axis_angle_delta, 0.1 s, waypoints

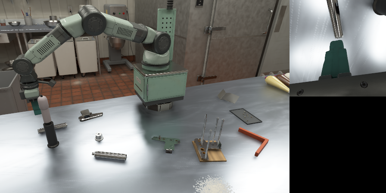R 86 -647 117, 0 1 -100, 99 10 0, 0. Camera 975 -466 579, -84 32 -44, 35 94 1

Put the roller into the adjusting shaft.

position: -0.1 0.7 -0.2; rotation: -0.72 -0.69 0.04 0.2; gripper: 4.0
